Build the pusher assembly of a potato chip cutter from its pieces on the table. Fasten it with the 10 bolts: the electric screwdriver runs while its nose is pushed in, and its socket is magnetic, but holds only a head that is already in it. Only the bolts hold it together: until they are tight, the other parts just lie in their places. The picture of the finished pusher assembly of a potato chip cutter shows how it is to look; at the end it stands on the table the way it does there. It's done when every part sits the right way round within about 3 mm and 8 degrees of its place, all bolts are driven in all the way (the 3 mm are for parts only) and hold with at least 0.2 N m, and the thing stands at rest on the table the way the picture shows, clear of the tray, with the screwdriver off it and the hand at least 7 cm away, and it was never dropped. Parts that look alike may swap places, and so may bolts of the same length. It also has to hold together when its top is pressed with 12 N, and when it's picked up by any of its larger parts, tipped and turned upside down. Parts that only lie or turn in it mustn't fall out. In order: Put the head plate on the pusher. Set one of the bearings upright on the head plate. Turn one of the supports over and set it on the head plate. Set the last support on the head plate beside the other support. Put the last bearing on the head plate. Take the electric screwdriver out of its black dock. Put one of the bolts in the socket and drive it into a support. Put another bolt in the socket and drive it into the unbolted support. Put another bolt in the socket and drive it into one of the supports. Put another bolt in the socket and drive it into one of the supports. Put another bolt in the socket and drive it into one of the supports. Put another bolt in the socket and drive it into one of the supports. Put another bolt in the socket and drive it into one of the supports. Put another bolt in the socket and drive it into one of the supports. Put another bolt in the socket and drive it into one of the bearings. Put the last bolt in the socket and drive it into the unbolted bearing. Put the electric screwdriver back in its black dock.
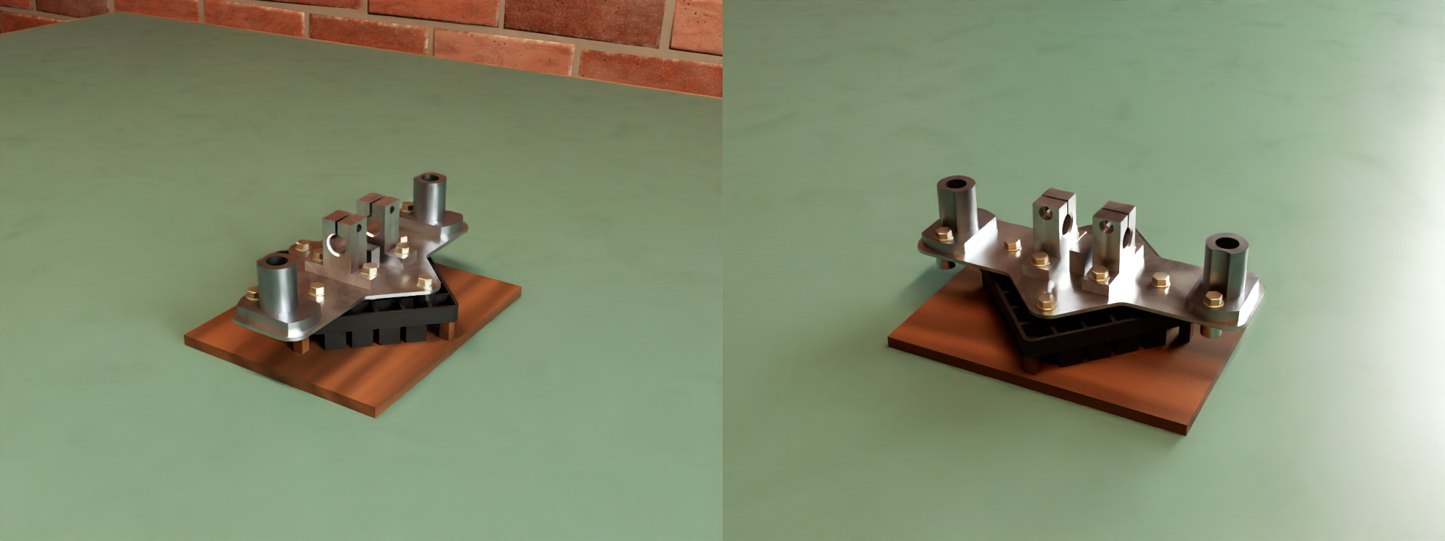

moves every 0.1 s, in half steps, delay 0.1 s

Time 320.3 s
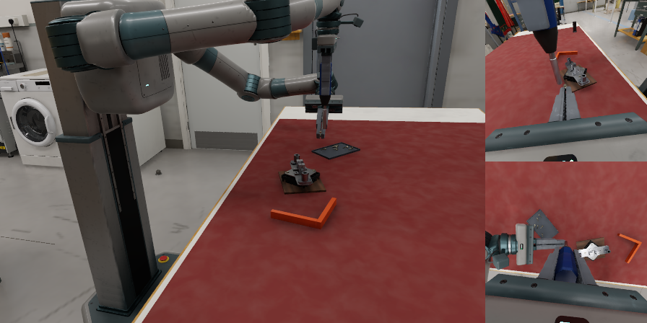C522 R563563532500600500472500404034e513503464 L560598534476551417404500527003e504574636

hold
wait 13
R494496498
R492496500
R488498500
R486498502
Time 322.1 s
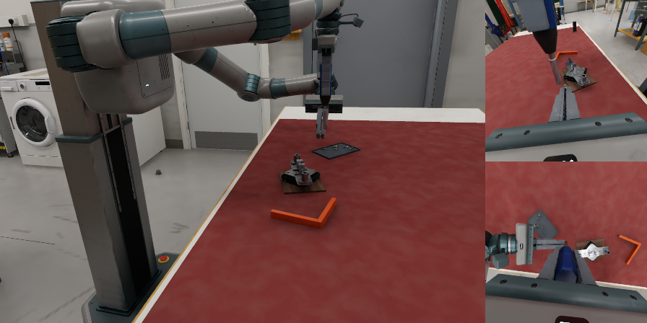C522 R563563532500600500473500404034e513503463 L560598534476551417404500527003e504574636

R486500500
R486500502
R486500500
hold
R494498500
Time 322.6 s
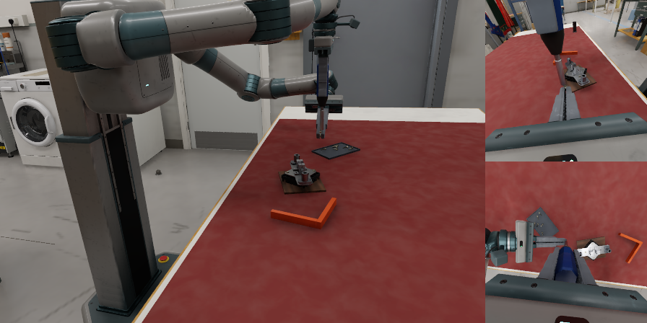C522 R561564533500600500472500404034e513503462 L560598534476551417404500527003e504574636

R496498500
R496500500
R496500498
hold
R496498498
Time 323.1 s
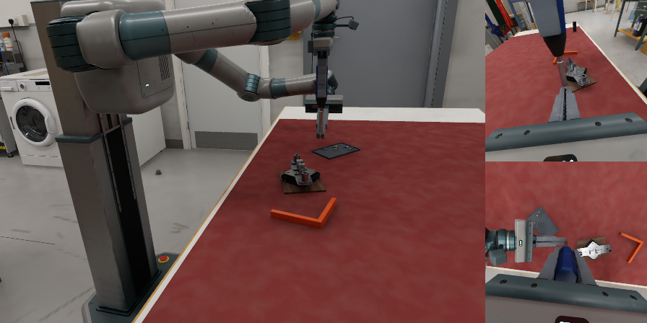C522 R560565533500600500472500404034e513504462 L560598534476551417404500527003e504574636

R496498498
hold
R498498498
R498498498
R498500498
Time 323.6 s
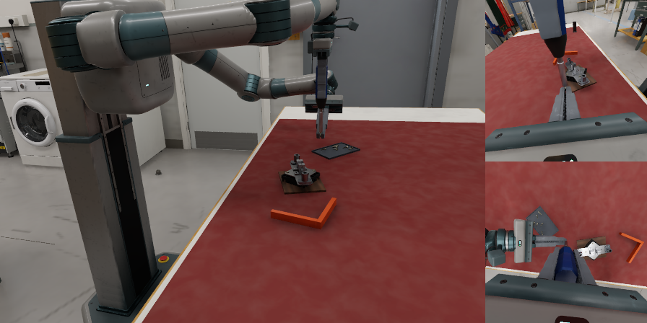C522 R560565533500600500472500404034e513504462 L560598534477551417404500527003e504574636

hold
R496494498
R496494498
hold
hold
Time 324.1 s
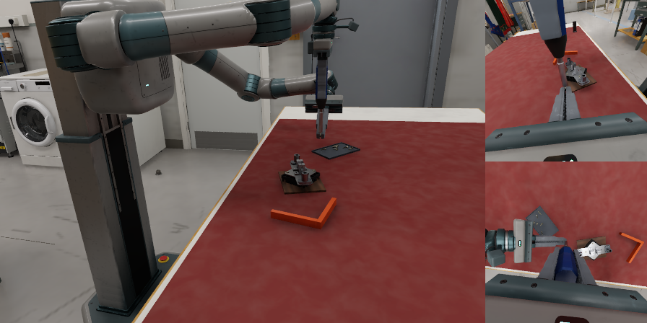C522 R560565533500600500472500404034e513504462 L560598534476551417404500527003e504574636

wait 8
R496496498
R496498496
R496498494
hold
R496496498
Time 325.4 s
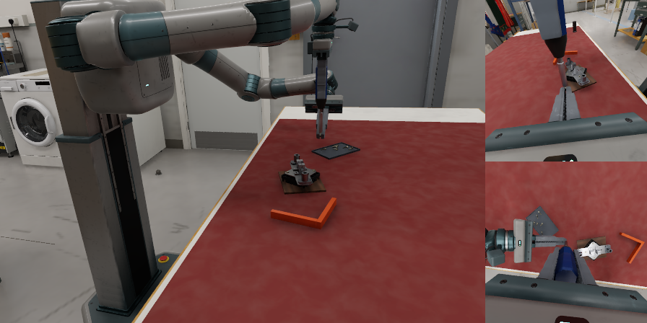C522 R560565533500600500472501404034e513505461 L560598534476551417404500527003e504574636

R498496504
R498496506
R500496506
R500496504502500500500
R498496498
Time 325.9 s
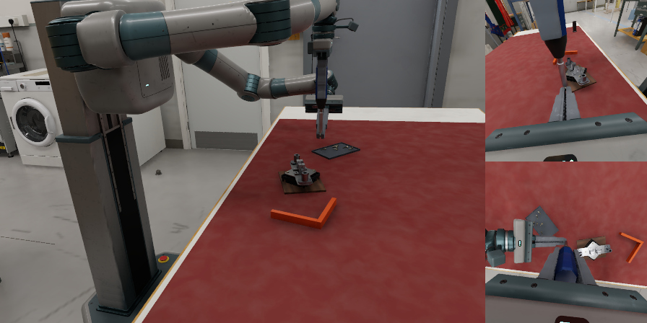C522 R560565534500600499473499404034e513504464 L560598535477551417404500527003e504574636

R496496494
R496498492
R496498494
R496498498500496500500
R496496502500476500500
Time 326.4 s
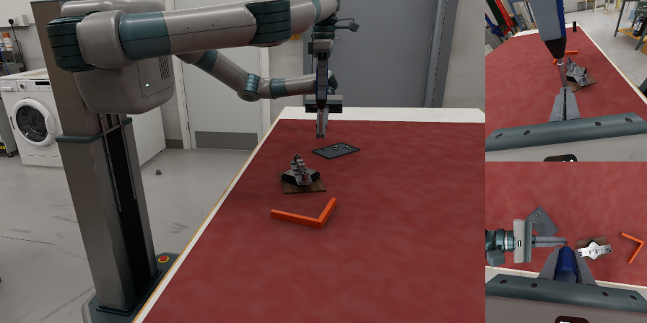C522 R560566533500600501473500404034e513505462 L560598534476551417404500527003e504574636

R496498502500456500500
R496498500500436500500 L498496500
R496500498500428500500
R496498498500430500500
R496498498500446498500
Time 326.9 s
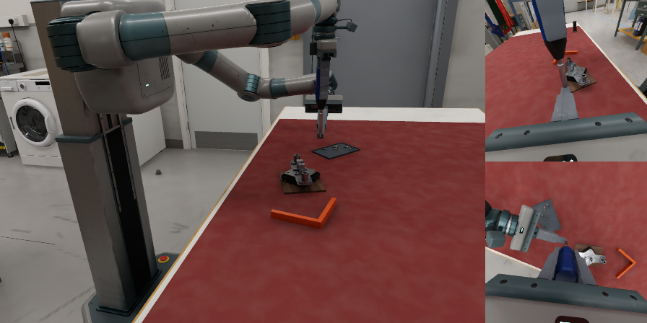C522 R560566533500600501513501401034e513505462 L560598534477551417404500527000e504574636

R498496498500492500500
R498498498500540500500
R498496498500578500500
R496498498500594500500
R496496496500602500500
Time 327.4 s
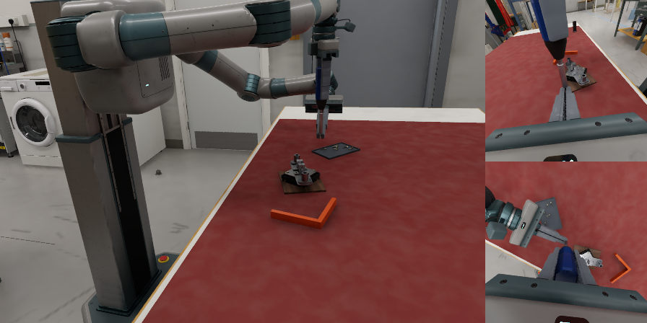C522 R560566533500600500498500400034e513505462 L560598534476551417404500527001e504574636

R496498496500606500500
R496496498500608500500
R496496498500594500500
R498496500500538500500
R496498500500476498500
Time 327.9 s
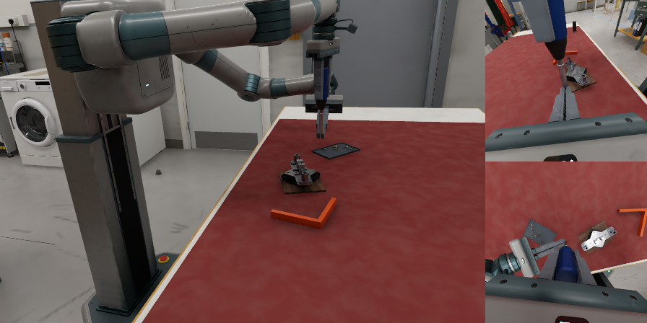C522 R560566533499600500428500430034e513504462 L560598534476551417404500527002e504574636

R498496500500436498500
R498496498502428500500
R498496498502450500500
hold
hold
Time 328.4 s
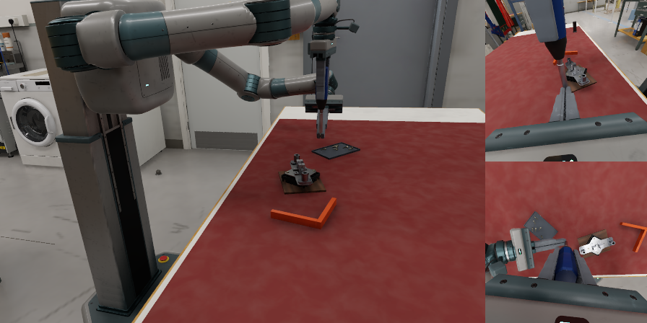C522 R560566533500600500460500408034e513504462 L560598534477551417404500527001e504574636

hold
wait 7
R496494498
hold
R498494500
R498494500
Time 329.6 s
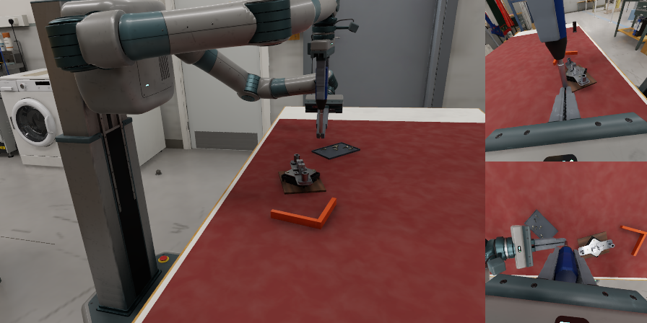C522 R560566533500600500461500408034e513504462 L560598534477551417404500527003e504574636

R498492500
hold
R496496498 L498496500
R496496498
hold
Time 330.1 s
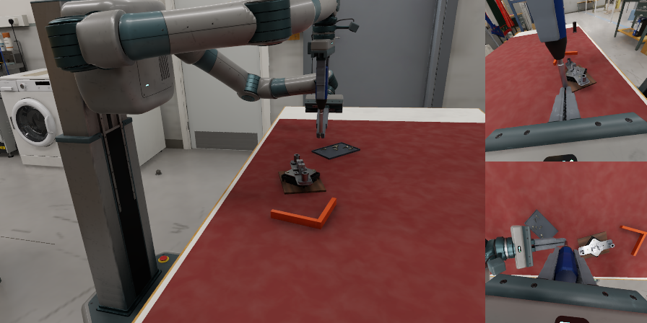C522 R560566533500600500461500408034e513504462 L560598535476551417404500527003e504573636

hold
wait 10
L496498498500500500514
L496498498500500500510
hold
hold
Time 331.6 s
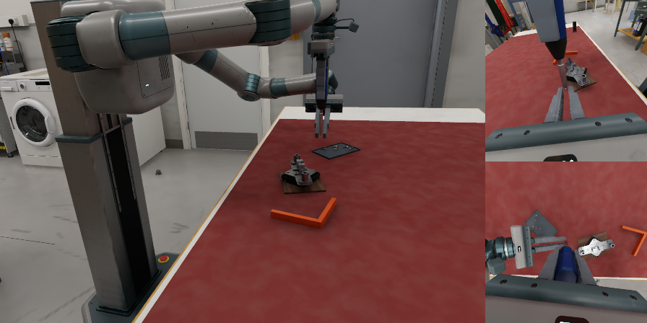C522 R560566533500600500461500408034e513504462 L560598534476551417404500527013e504573636

hold
R496492498 L498498500
R496490498 L500498504
R494486492500504500500 L502500514500502498500
R492482486500510500500 L507502524500502494500
R483484472500522500500 L509504530500508486500
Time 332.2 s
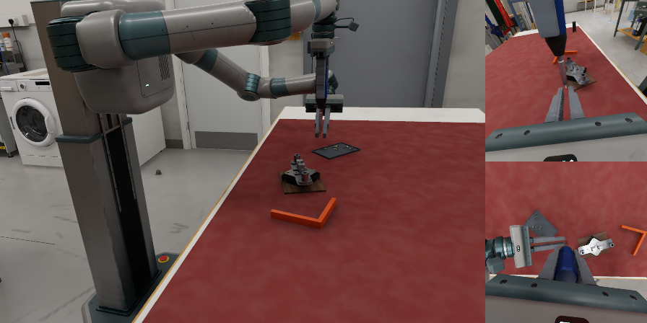C522 R560564532500600500459500409034e513503461 L561598537476551417404501528013e504573636

R477490457500534500500 L511506530499516476540
R470498441500546500500 L513506524501524464540
R466506433500554502500 L514506514501530456530
R464510429500558502500 L514506510501534450500
R462512429500558502500 L514508508499536450500
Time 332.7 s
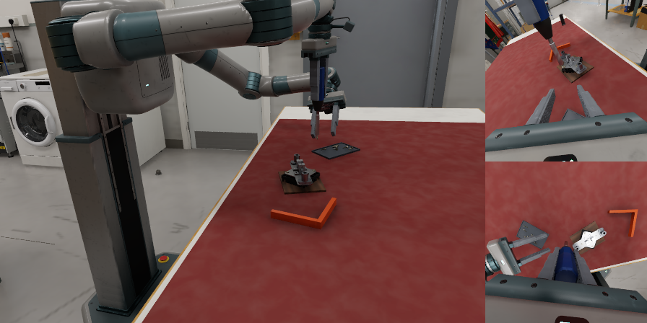C522 R554565520500600500430500429034e512504446 L564600542476557421415527545056e506571636

R462510427500558500500 L514508510499538450500
R460512429500558500500 L514506508501538450500
R460512427500558500500 L512508508501540450500
R460510429500558502500 L512506508501542452500
R462508429500554502500 L514506508501542454500
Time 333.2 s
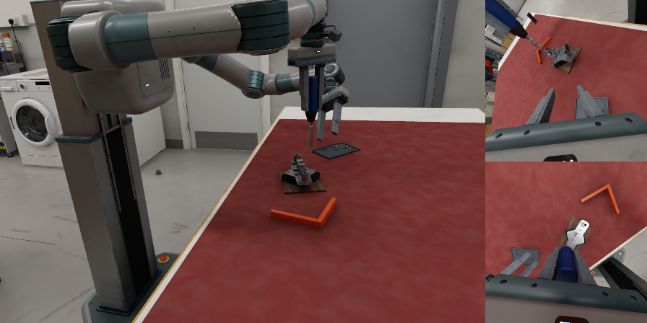C522 R546569504501600500405501468034e507506428 L568603544477565428448554566056e509570633

R462508431500548502500 L514506510501542456500
R466512437500538500500 L514506510501544456500
R471518447500528500500 L512506510501546456500
R479526463500518502500 L514504510501546456500
R487536478500510502500 L514504510501546458500
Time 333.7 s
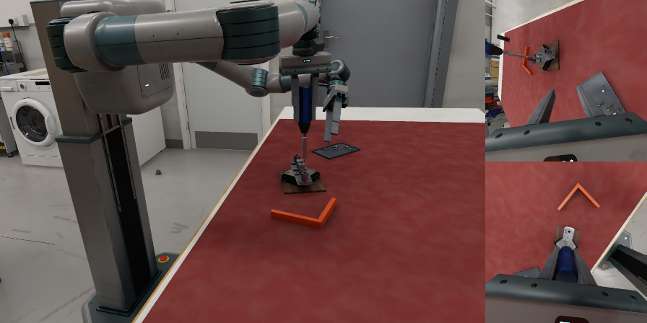C522 R539573491500600500400500496034e502509414 L572604546477574436495565576056e513568630

R494538490 L514502512501548460500
R496536496 L514502510501550462500
R496524498 L514502510501550462500
R498514498 L514502508501550462500
L514502510501552464500
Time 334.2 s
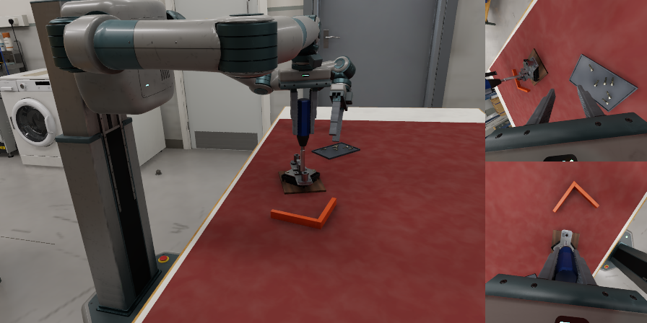C522 R539581489499600500400499498034e501513413 L576606549478581445543559569056e517565628

L512502510501552466500
L514500510501552466500
L512502510501554468500
L514502510501554468500
L514502510501556470500
